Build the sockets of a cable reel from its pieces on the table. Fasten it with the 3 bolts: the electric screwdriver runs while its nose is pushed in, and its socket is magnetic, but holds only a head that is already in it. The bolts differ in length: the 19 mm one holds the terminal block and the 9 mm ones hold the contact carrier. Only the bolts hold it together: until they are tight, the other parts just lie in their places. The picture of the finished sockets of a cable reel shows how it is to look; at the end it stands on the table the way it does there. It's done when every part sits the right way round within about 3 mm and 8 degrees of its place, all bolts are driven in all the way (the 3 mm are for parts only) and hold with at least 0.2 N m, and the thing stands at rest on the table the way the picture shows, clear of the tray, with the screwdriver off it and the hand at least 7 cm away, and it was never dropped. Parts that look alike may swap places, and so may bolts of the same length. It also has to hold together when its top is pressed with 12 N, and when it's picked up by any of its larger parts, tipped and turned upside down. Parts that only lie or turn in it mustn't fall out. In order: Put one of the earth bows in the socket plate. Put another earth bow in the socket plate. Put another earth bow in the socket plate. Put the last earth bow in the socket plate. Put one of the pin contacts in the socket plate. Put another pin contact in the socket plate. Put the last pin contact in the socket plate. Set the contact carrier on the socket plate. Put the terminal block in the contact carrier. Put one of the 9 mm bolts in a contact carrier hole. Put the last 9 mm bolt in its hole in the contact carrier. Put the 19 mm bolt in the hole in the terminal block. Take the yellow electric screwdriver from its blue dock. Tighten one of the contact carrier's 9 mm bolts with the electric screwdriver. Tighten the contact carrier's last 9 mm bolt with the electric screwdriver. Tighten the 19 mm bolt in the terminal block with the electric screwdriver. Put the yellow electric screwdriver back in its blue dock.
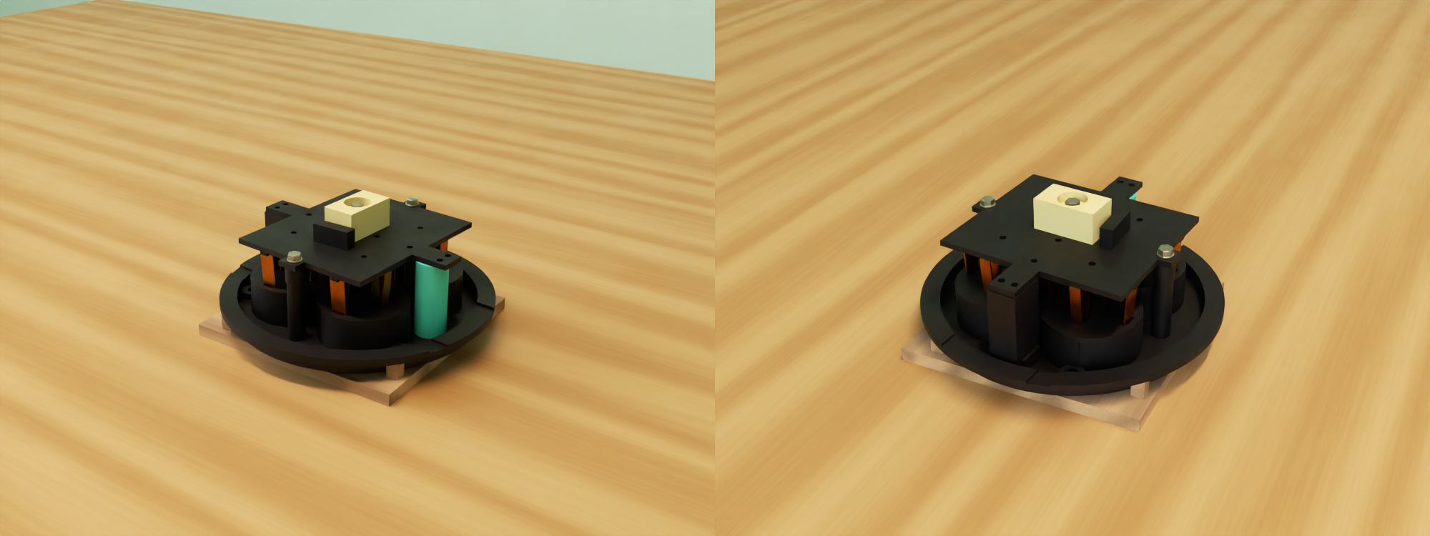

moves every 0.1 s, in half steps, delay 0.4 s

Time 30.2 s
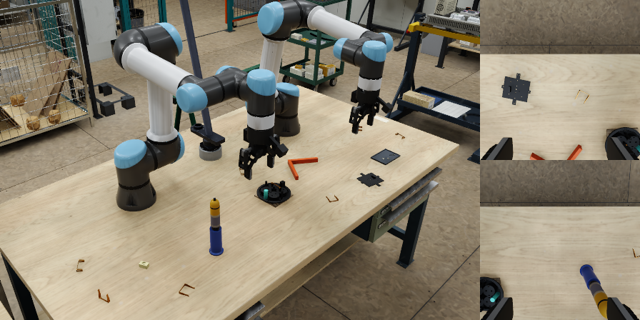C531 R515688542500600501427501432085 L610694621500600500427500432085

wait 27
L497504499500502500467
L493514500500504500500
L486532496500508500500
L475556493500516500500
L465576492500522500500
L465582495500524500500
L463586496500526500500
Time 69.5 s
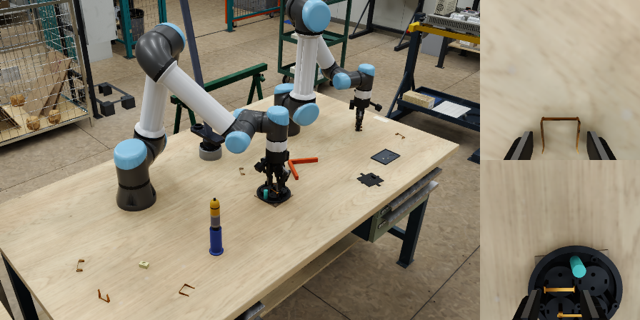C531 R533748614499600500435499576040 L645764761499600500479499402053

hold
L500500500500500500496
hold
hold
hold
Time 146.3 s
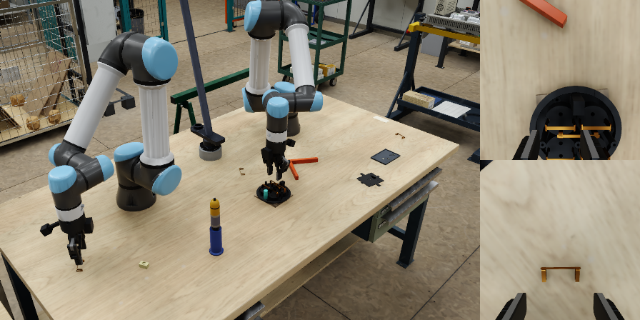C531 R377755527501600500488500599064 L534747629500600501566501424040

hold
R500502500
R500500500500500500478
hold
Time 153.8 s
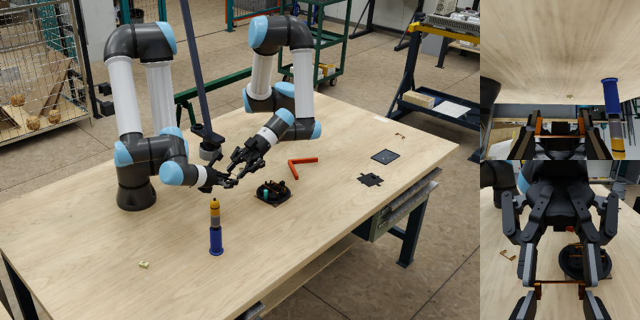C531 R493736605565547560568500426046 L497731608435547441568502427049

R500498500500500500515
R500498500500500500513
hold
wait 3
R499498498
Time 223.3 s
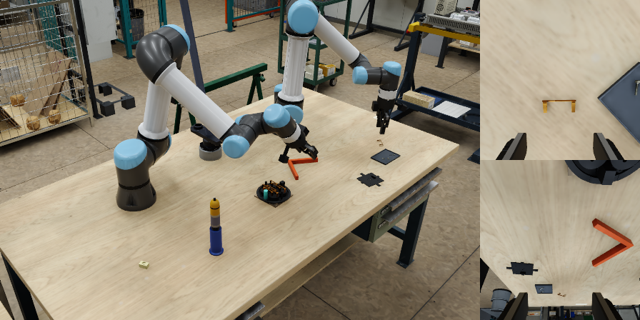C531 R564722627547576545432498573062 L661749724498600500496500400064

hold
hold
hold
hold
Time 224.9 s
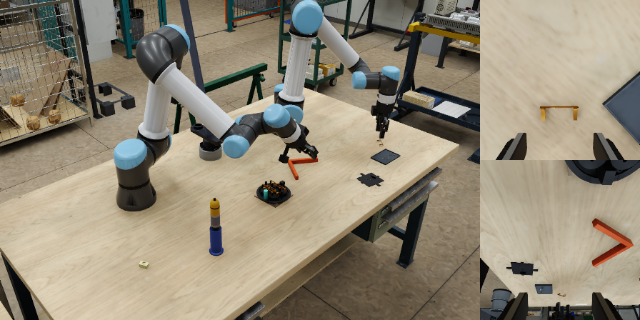C531 R564722627547576545432498573062 L661754724499600500496500400064

L501522502
L500512500
hold
hold
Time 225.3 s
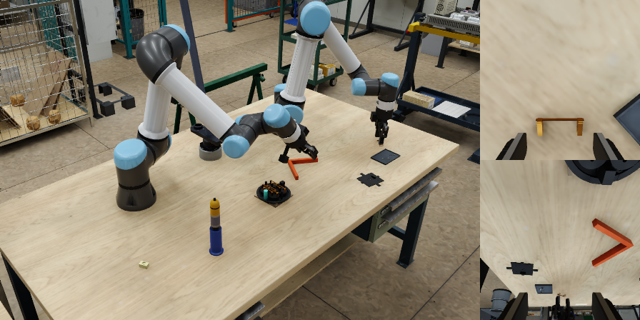C531 R564722627547576545432498573062 L662761724499600500497500400064

hold
L500500500500500500478
hold
hold
hold
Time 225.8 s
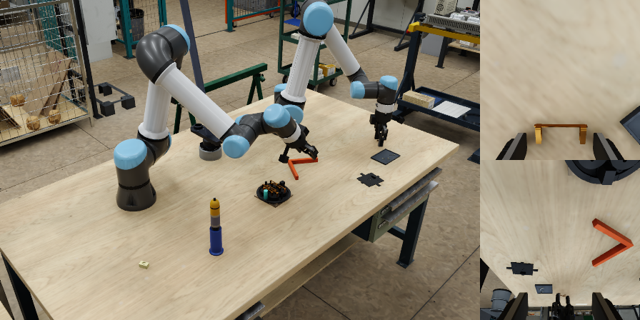C531 R564722627547576545432498573062 L662764725500600500498500400064

hold
hold
hold
hold
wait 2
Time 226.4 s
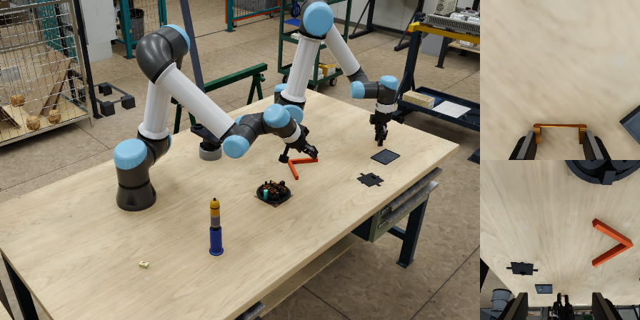C531 R564722627547576545432498573062 L662764725500600500498500400046

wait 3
R505502504501498497500 L499486498
R512506509 L499466498
R521520516501498497500 L494438494499504503500
R527534523 L487418486498512504500
R522534522 L468428465494528506500
R513522514 L447450445490542510500
R505510504 L435472432486552513500
L430484427484558512500
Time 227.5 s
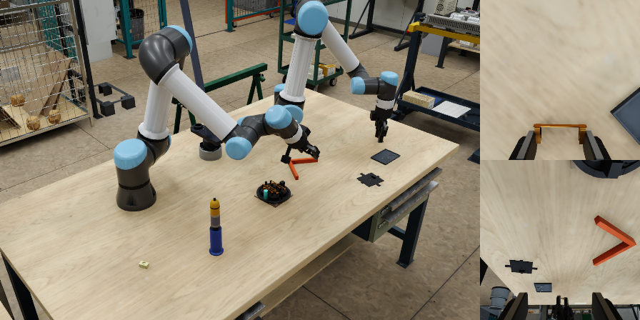C531 R567724629547575546431499572062 L661757724500600500497500400046

R500500500 L427492427481558511500
L425492426479556508500
L424490424478556506500
R500500500 L424490424476556507500
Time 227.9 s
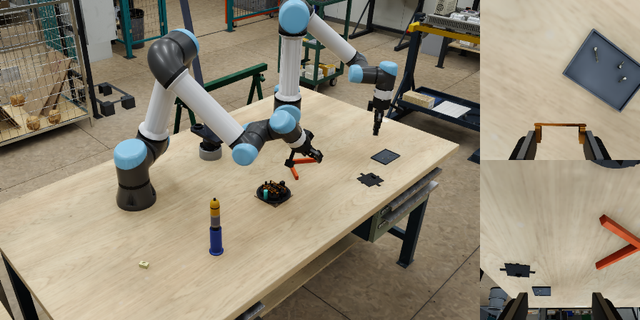C531 R570729632547575546431499572062 L651745713494600495469493405046

L424492424475556505500
L425490423474556503500
L425490423471556503500
L424490424470554501500
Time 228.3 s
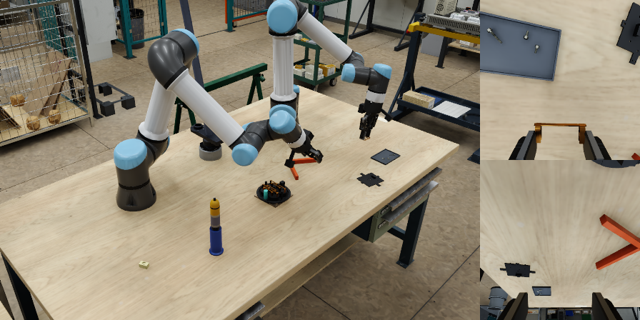C531 R570729632547575546431499572062 L635743698485598486434479428046

L424492424469554499500
L425490426468552497500
L426490428467550499500
L427488429466550497500
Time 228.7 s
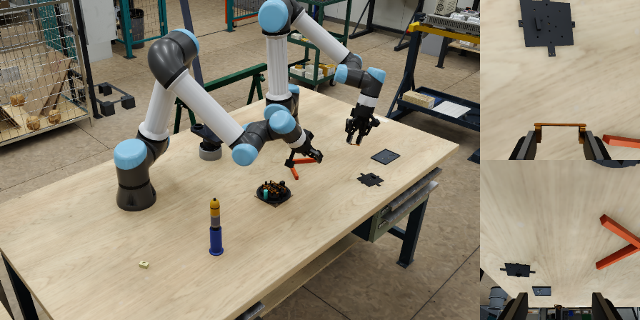C531 R570729632547575546431499572062 L619741681474594477412468466046

L428490428465550495500
L427492427462548494500
L426494428461546493500
L428492428460544491500
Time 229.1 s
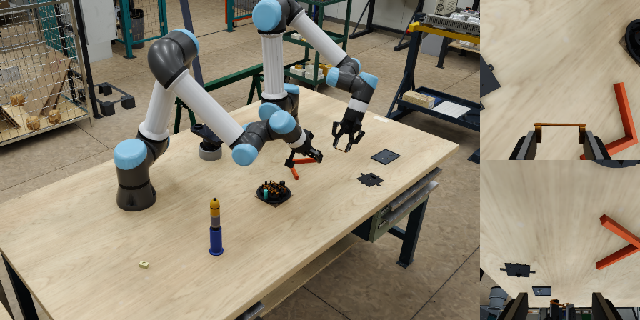C531 R570729632547575546431499572062 L603739665466589469406467510046

L435492436465540492500
L447492448471532494500
L465494463479520496500
L476496475486512496500
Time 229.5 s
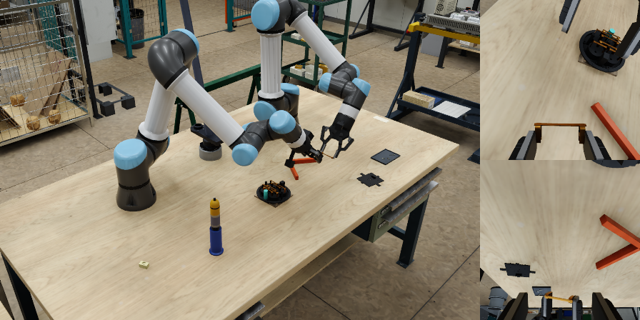C531 R570729632547575546431499572062 L587737650457581461415479549046

L489498488492506498500
L495500496
L500500500498500501500
hold
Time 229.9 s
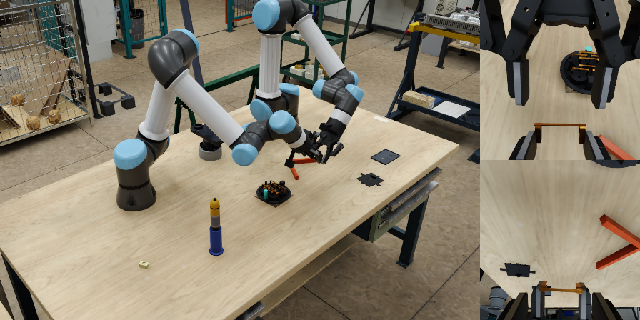C531 R570729632547575546431499572062 L576735639452576456429496571046

hold
hold
hold
hold
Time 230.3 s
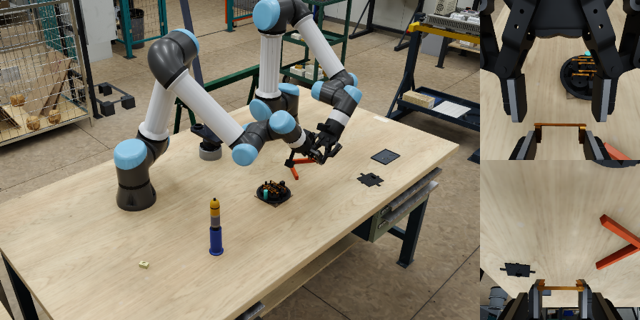C531 R570729632547575546431499572062 L574735637451574454431499573046

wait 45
R503502501502500499500
R505506504506502494500
R506508506509502492500
R504510507511502491500
R504510507509502492500
R503510505
R502506503
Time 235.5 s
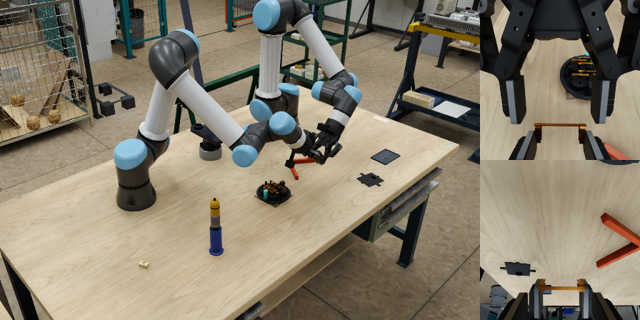C531 R570730633549573547431499573062 L574735637451574454431499572046

hold
hold
R500500500500500500482
hold
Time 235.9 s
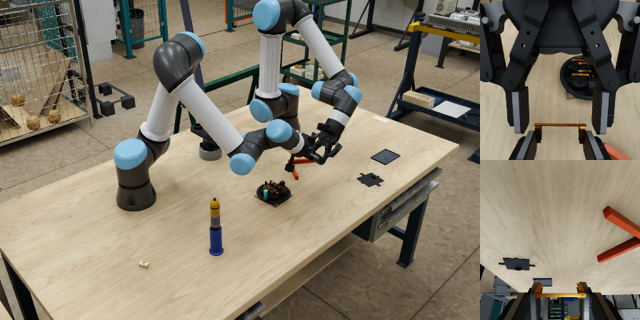C531 R571732634553568551432498573062 L574735637451574454431499572046

hold
hold
hold
hold
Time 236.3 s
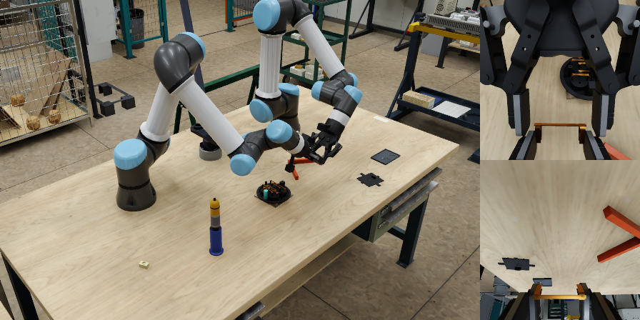C531 R571732634553568551432498573051 L574735637451574454431499572046

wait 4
L499500498500500500514
L499500498500500500513
L500500500
hold
hold
hold
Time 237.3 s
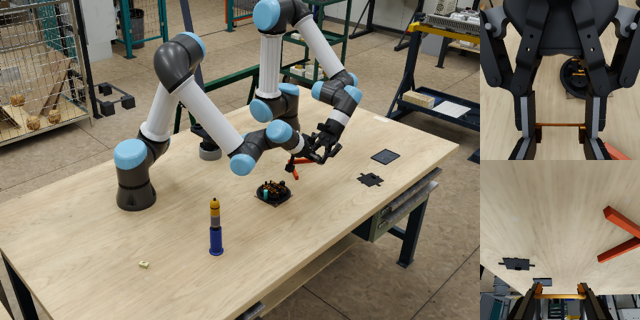C531 R571732634553568551432498573049 L575735637451574454431499573056

hold
L504494502
L508488507
L513480511
L515476514
L513478511
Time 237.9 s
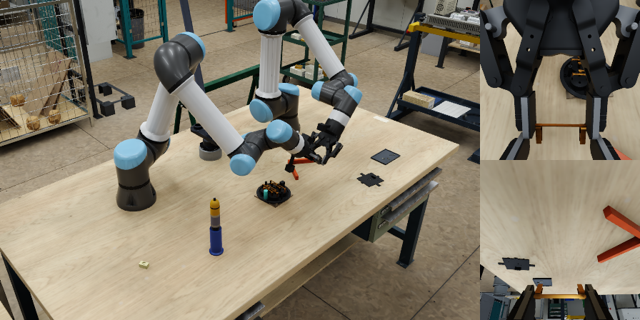C531 R571732634553568551432498573049 L575735637451574454431499573059

L510486506
hold
L501500502
hold
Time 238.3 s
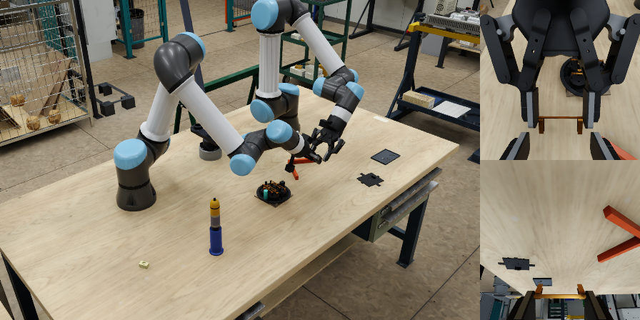C531 R571732634553567551432498573049 L577731639451574454431499572059

hold
hold
hold
hold
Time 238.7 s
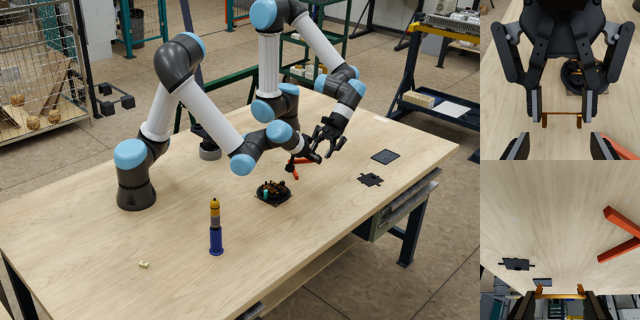C531 R571732634553568551432498573049 L578730640451574454431499573059

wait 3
R496500498499500503500 L505500501503498501467
R486502496492500509500 L517502502510492501500
R468508493482500520500 L535506505520482502500
R445516488469502534500 L560510511533468501500
R427518487461502544500 L576514516542456501500
R419520484455500549500 L584514518546450499500
R417522481453500550500 L586514517544448495500
R419524480453500550500 L586514517541446495500
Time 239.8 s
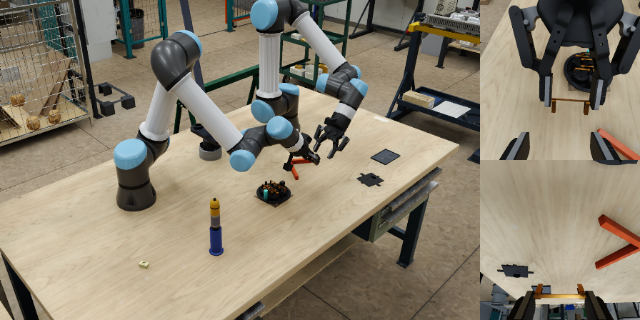C531 R568733633548574547432498573049 L582730641453577457426493567059

R431528485460500542500 L588512516539444491500
R455540489473500529500 L590512515538442490500
R478544494486500515500 L589510513534440487500
R492536498 L590514512533440485500
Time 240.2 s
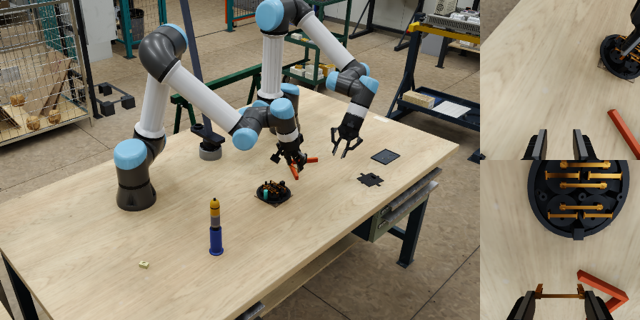C531 R551738630519596521433498574049 L600733644466589469408476532026

R498520501498500501500 L589518513529442483500
L584530514526444480500
L569540511519452482500
L538550506512472489500
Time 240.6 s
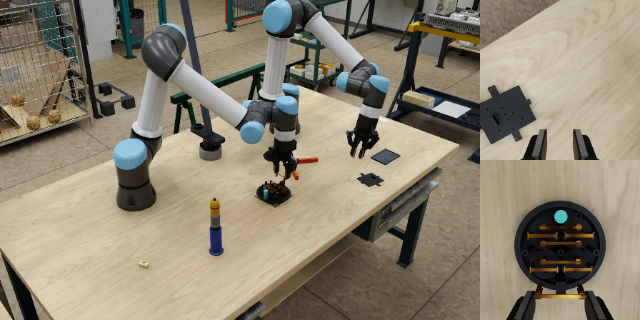C531 R541746627498600500434498575049 L619736648482597484403479485026

L514550501
L502538499501496497500
L498522501
hold
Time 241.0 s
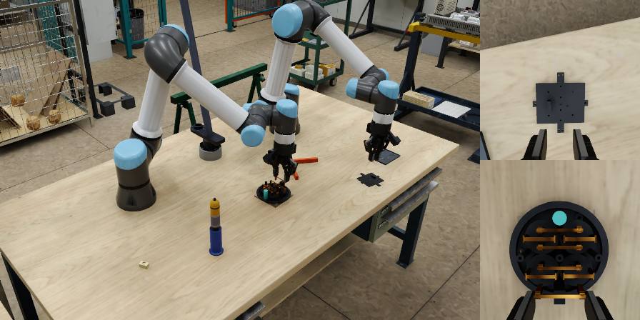C531 R541748627497600500434499575049 L636742651497600498416496445026

L500502500
hold
hold
hold
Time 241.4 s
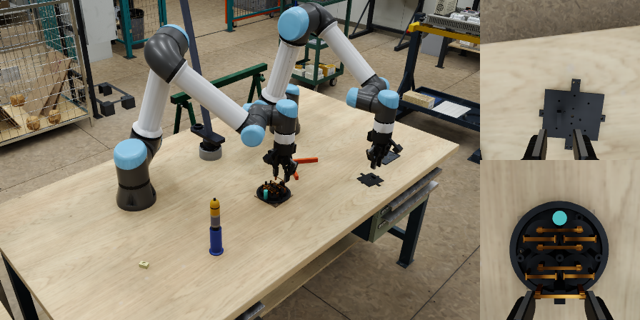C531 R541748627497600500434498575049 L638750651499600500419499441026

hold
R500502500
R501506497
R501510497498500501500
R500510500
R498510501
R500510500
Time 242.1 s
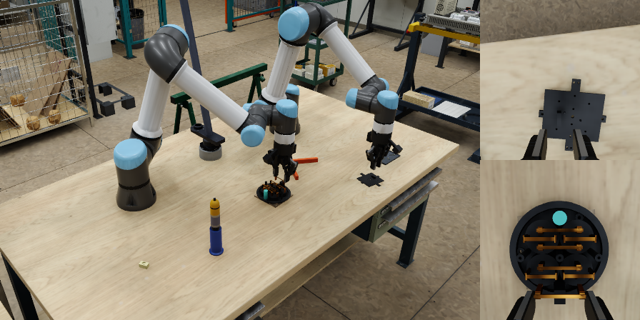C531 R541748627497600500434499575049 L638750651499600500419500441026

R500510500
R500508500
R500508500
R500510500
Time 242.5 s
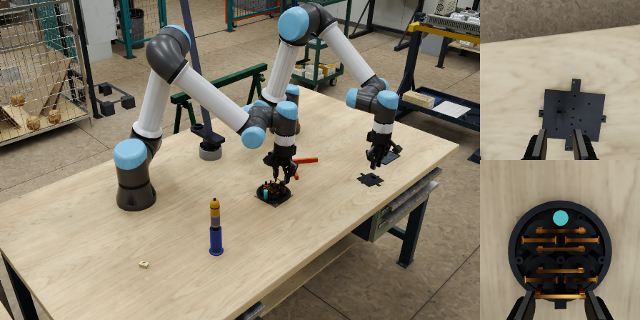C531 R541751627497600499434499575049 L638750651499600500419500441026

R500508500
R500506500
hold
hold
